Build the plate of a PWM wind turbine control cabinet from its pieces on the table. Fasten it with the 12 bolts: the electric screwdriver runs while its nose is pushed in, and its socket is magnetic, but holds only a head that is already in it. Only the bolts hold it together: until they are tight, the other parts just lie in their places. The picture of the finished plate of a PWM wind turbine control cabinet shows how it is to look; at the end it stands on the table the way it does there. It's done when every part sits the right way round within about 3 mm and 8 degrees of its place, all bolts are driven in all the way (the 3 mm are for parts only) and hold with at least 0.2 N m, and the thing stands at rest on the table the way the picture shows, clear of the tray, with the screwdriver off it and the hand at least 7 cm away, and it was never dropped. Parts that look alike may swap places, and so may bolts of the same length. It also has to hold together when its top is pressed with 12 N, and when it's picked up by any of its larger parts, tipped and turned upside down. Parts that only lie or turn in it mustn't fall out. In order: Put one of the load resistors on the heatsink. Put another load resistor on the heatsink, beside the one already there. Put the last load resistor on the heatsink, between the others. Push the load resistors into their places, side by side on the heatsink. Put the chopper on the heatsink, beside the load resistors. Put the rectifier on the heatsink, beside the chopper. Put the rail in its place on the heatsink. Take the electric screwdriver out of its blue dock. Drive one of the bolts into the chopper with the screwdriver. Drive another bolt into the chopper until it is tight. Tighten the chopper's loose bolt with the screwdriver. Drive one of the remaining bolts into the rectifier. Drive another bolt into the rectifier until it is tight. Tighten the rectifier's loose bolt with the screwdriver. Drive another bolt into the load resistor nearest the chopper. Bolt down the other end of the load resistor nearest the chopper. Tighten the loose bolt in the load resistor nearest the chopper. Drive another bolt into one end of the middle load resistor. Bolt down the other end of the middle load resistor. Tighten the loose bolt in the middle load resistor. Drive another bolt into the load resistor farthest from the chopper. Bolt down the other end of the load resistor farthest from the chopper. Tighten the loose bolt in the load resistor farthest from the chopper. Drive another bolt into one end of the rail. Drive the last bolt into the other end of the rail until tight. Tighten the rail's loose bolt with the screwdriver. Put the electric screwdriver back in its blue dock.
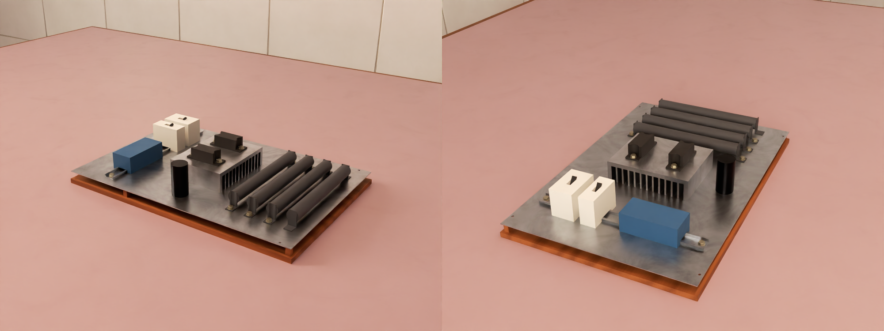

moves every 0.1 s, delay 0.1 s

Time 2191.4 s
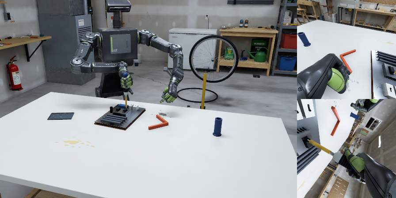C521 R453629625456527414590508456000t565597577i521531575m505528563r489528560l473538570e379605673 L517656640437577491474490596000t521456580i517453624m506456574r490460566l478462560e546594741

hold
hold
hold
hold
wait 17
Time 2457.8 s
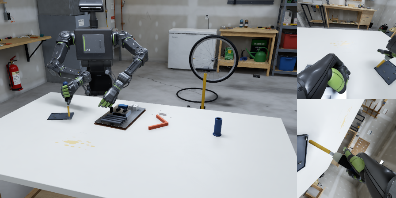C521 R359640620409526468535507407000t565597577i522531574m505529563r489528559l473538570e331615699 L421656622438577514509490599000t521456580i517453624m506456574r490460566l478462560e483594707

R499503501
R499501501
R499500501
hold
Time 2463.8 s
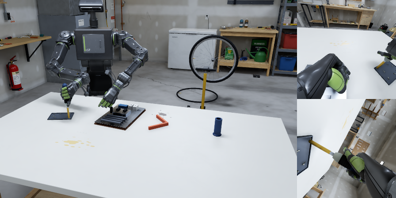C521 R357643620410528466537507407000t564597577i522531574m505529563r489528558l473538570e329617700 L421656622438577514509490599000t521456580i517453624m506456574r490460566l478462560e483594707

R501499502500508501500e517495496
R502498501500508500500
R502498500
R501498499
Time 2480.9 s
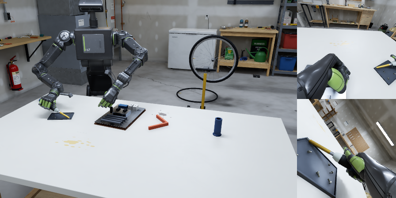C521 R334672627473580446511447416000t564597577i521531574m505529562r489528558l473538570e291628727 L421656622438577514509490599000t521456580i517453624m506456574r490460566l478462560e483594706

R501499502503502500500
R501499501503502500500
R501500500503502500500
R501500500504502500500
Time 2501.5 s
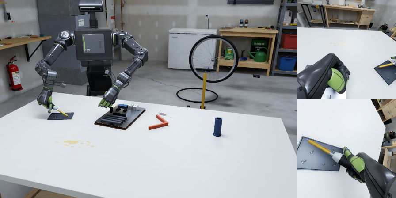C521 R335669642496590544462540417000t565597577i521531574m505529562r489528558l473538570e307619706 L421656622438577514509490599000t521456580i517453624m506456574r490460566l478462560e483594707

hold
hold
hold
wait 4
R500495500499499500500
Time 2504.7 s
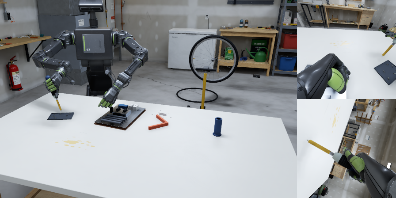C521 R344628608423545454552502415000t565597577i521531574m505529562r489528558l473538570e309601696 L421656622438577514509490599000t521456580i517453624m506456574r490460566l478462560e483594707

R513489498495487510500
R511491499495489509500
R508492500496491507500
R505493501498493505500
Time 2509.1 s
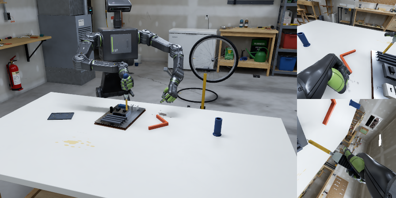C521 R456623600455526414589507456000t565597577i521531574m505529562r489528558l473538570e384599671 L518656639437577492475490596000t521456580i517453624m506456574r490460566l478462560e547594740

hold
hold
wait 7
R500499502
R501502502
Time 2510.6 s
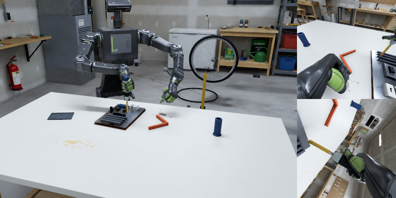C521 R457628600455526414589507455000t565597577i521531574m505529562r489528558l473538570e385601671 L518656639437577492474490596000t521456580i517453624m506456574r490460566l478462560e547594740

R500511502
R500508502
R500503502
hold
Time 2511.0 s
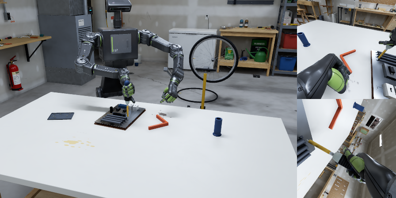C521 R458634601455526414589507455000t565597577i521531574m505529562r489528558l473538570e386604673 L518656639437577492475490596000t521456580i517453624m506456574r490460566l478462560e547594740

hold
hold
hold
hold
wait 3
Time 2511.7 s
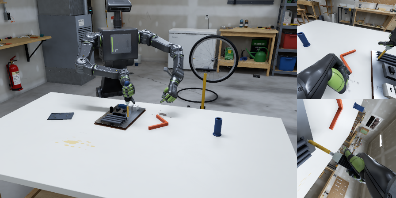C521 R458634601455526414589507456000t565597577i521531574m505529562r489528558l473538570e386605673 L518656639437577492475490596000t521456580i517453624m506456574r490460566l478462560e547594740

hold
hold
hold
hold
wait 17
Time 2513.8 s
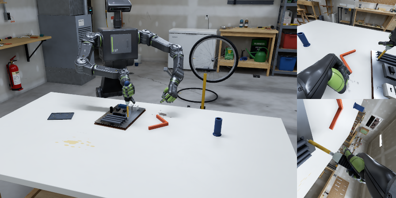C521 R458634601455526414589507456000t565597577i521531574m505529562r489528558l473538570e386605673 L518656639437577492475490596000t521456580i517453624m506456574r490460566l478462560e547594740

hold
hold
hold
hold
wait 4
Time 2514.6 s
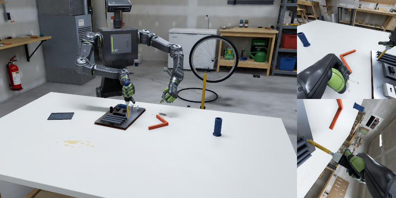C521 R458634601455526414589507456000t565597577i521531574m505529562r489528558l473538570e386605673 L518656639437577492475490596000t521456580i517453624m506456574r490460566l478462560e547594740

hold
hold
hold
hold
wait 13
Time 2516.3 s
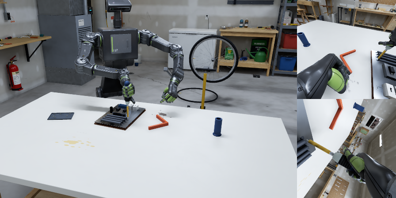C521 R458634601455526414589507456000t565597577i521531574m505529562r489528558l473538570e386605673 L518656639437577492475490596000t521456580i517453624m506456574r490460566l478462560e547594740

hold
hold
hold
hold
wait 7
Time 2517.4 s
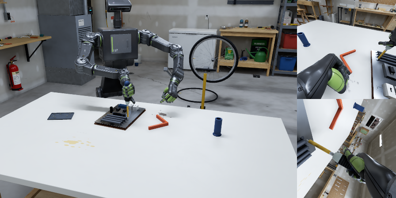C521 R458634601455526414589507456000t565597577i521531574m505529562r489528558l473538570e386605673 L518656639437577492475490596000t521456580i517453624m506456574r490460566l478462560e547594740

hold
hold
hold
hold
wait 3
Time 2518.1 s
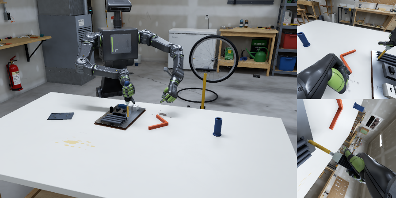C521 R458634601455526414589507456000t565597577i521531574m505529562r489528558l473538570e386605673 L518656639437577492475490596000t521456580i517453624m506456574r490460566l478462560e547594740

hold
hold
hold
hold
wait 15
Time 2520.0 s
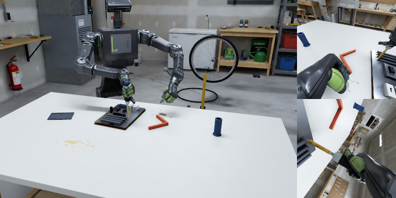C521 R458634601455526414589507456000t565597577i521531574m505529562r489528558l473538570e386605673 L518656639437577492475490596000t521456580i517453624m506456574r490460566l478462560e547594740

hold
hold
hold
hold
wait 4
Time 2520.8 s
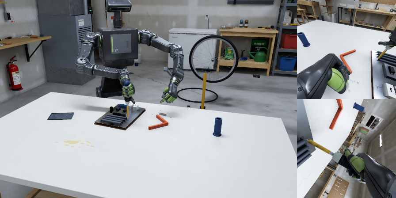C521 R458634601455526414589507456000t565597577i521531574m505529562r489528558l473538570e386605673 L518656639437577492475490596000t521456580i517453624m506456574r490460566l478462560e547594740

hold
hold
hold
hold
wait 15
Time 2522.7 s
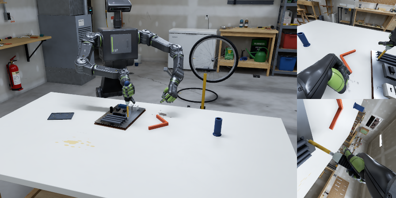C521 R458634601455526414589507456000t565597577i521531574m505529562r489528558l473538570e386605673 L518656639437577492475490596000t521456580i517453624m506456574r490460566l478462560e547594740

hold
hold
hold
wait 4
R499500501
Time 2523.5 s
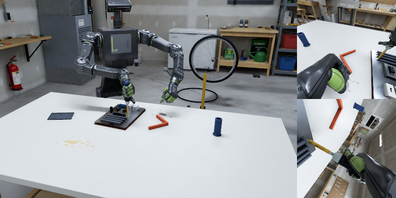C521 R458634601455526414589507456000t565597577i521531574m505529562r489528558l473538570e386605673 L518656639437577492475490596000t521456580i517453624m506456574r490460566l478462560e547594740

R499503500
R499506500
R499505501
R499503501
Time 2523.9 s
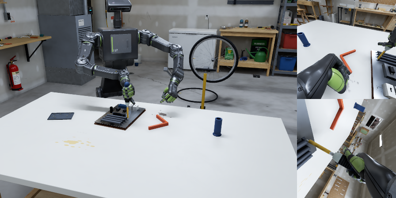C521 R457636600455526414589507455000t565597577i521531574m505529562r489528558l473538570e386605673 L518656639437577492475490596000t521456580i517453624m506456574r490460566l478462560e547594740

R499501501
R499500501
hold
hold
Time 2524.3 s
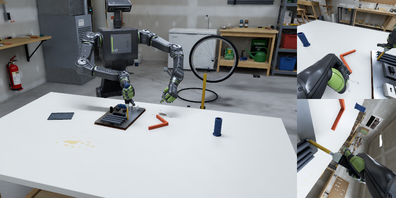C521 R457638600455526414589507456000t565597577i521531574m505529562r489528558l473538570e387606673 L518656639437577492475490596000t521456580i517453624m506456574r490460566l478462560e547594740

hold
hold
hold
hold
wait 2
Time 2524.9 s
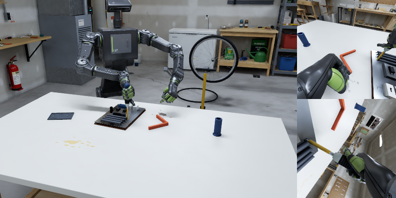C521 R457638600455526414589507456000t565597577i521531574m505529562r489528558l473538570e387606673 L518656639437577492475490596000t521456580i517453624m506456574r490460566l478462560e546594740

hold
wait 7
Ri500499496
hold
hold
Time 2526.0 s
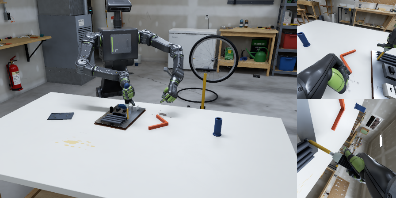C521 R457638600455527414589507456000t565597577i521531573m505529562r489528558l473538570e387606673 L518656639437577492475490596000t521456580i517453624m506456574r490460566l478462560e546594740

hold
hold
R499498502
hold
R498497502
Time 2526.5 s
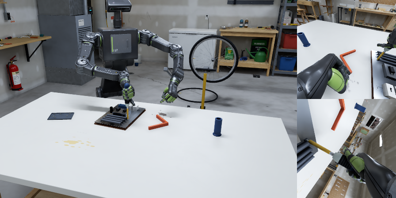C521 R457638600455527414589507456000t565597577i521531573m505529562r489528558l473538570e386606673 L518656639437577492475490596000t521456580i517453624m506456574r490460566l478462560e546594740

hold
R498498501
R499499501
hold
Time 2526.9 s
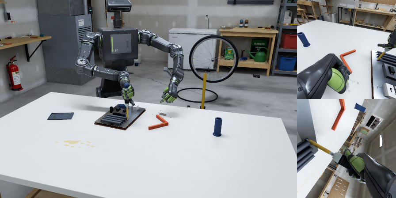C521 R457638601455526414589507456000t565597577i521531573m505529562r489528558l473538570e386606673 L518656639437577492475490596000t521456580i517453624m506456574r490460566l478462560e547594740

hold
hold
hold
hold
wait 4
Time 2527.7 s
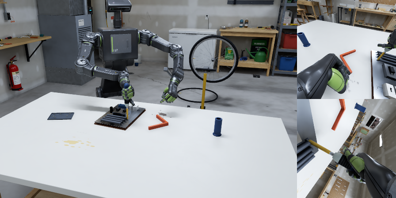C521 R457638601455526414589507456000t565597577i521531573m505529562r489528558l473538570e386606673 L518656639437577492475490596000t521456580i517453624m506456574r490460566l478462560e547594740

hold
hold
hold
hold
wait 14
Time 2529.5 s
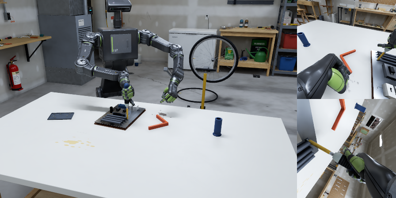C521 R457638601455526414589507456000t565597577i521531573m505529562r489528558l473538570e386606673 L518656639437577492475490596000t521456580i517453624m506456574r490460566l478462560e547594740

hold
hold
hold
hold
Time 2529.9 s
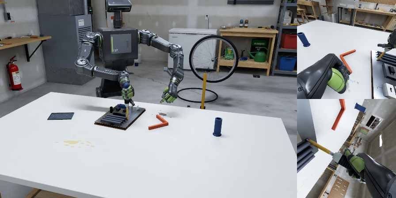C521 R457638601455526414589507456000t565597577i521531573m505529562r489528558l473538570e386606673 L518656639437577492475490596000t521456580i517453624m506456574r490460566l478462560e547594740

hold
hold
hold
hold
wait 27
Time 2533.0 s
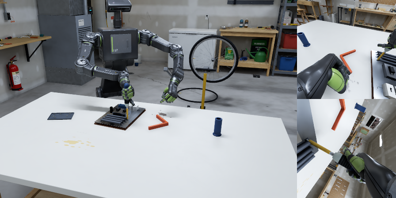C521 R457638601455526414589507456000t565597577i521531573m505529562r489528558l473538570e386606673 L518656639437577492475490596000t521456580i517453624m506456574r490460566l478462560e547594740

hold
hold
R500497502
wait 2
R499498501
hold
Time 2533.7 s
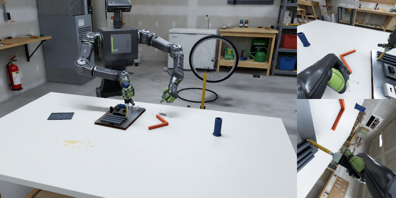C521 R457637601455526414589507456000t565597577i521531573m505529562r489528558l473538570e386606673 L518656639437577492475490596000t521456580i517453624m506456574r490460566l478462560e547594740

hold
hold
hold
hold
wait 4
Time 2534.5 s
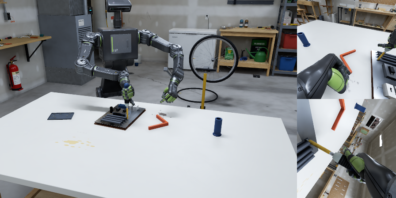C521 R457637601455526414589507456000t565597577i521531573m505529562r489528558l473538570e386606673 L518656639437577492475490596000t521456580i517453624m506456574r490460566l478462560e547594740

hold
hold
hold
hold
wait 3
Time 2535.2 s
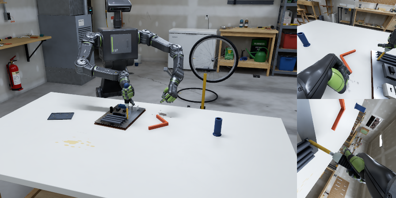C521 R457637601455526414589507456000t565597577i521531573m505529562r489528558l473538570e386606673 L518656639437577492475490596000t521456580i517453624m506456574r490460566l478462560e547594740

hold
R500499501
R500500501
hold
hold
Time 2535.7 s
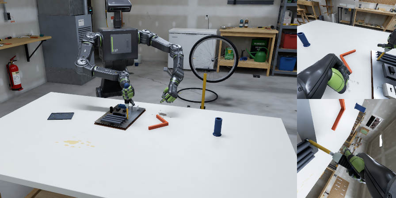C521 R457638601455526414589507455000t565597577i521531573m505529562r489528558l473538570e386606673 L518656639437577492475490596000t521456580i517453624m506456574r490460566l478462560e547594740

hold
hold
hold
hold
R499499500
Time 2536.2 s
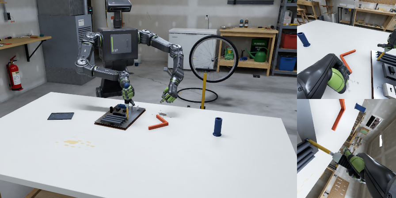C521 R457638601455526414589507456000t565597577i521531573m505529562r489528558l473538570e386606673 L518656639437577492475490596000t521456580i517453624m506456574r490460566l478462560e547594740

hold
hold
hold
hold
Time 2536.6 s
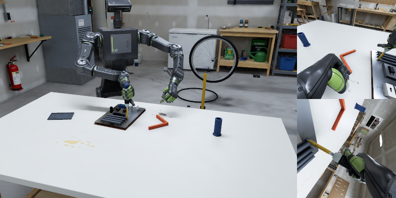C521 R457638601455527414589507456000t565597577i521531573m505529562r489528558l473538570e386606673 L518656639437577492475490596000t521456580i517453624m506456574r490460566l478462560e546594740

hold
hold
hold
hold
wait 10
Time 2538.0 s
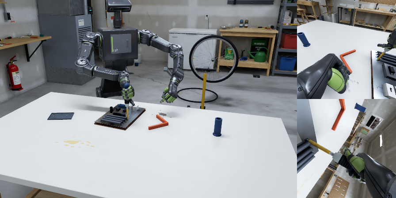C521 R457638601455527415589507456000t565597577i521531573m505529562r489528558l473538570e386606673 L518656639437577492475490596000t521456580i517453624m506456574r490460566l478462560e546594740

hold
hold
hold
hold
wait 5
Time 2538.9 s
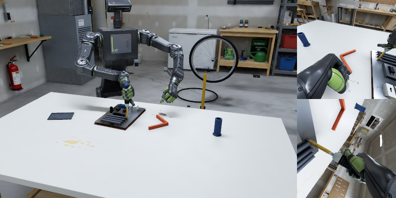C521 R457638601455527415589507456000t565597577i521531573m505529562r489528558l473538570e386606673 L518656639437577492475490596000t521456580i517453624m506456574r490460566l478462560e546594740

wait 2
R499498500
hold
R498499500
hold
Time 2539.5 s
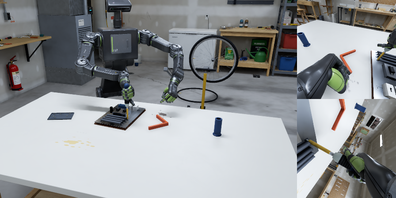C521 R457638600456527415589507456000t565597577i521530573m505529562r489528558l473538570e386606673 L518656639437577492475490596000t521456580i517453624m506456574r490460566l478462560e546594740

R499499500
hold
hold
R499497501
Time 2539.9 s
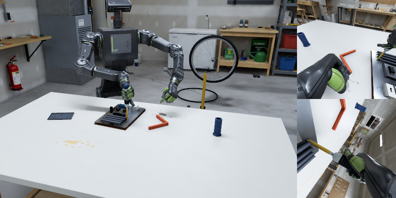C521 R457638600455526415589507455000t565597577i521530573m505529562r489528558l473538570e386606673 L518656639437577492475489596000t521456580i517453624m506456574r490460566l478462560e547594740

hold
hold
hold
hold
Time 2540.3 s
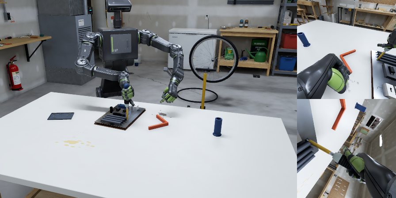C521 R457638600455526414589507456000t565597577i521530573m505529562r489528558l473538570e386606673 L518656639437577492475490596000t521456580i517453624m506456574r490460566l478462560e547594740

hold
hold
R499499500
R499500500
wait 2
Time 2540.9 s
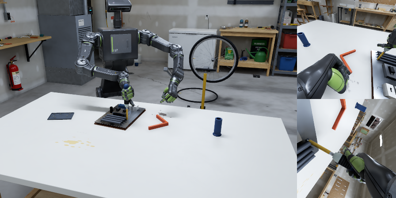C521 R457638600455526414589507455000t565597577i521530573m505529562r489528558l473538570e386606673 L518656639437577492474490596000t521456580i517453624m506456574r490460566l478462560e547594740

hold
hold
R500499502
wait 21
R499499501
hold
R499499500
R498499500
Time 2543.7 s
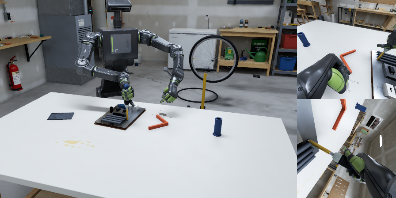C521 R457639600455526414589507456000t565597577i521531573m505529562r489528558l473538570e386607674 L518656639437577492475490596000t521456580i517453624m506456574r490460566l478462560e547594740

hold
R499499501
R500499501
hold
R500499502
hold
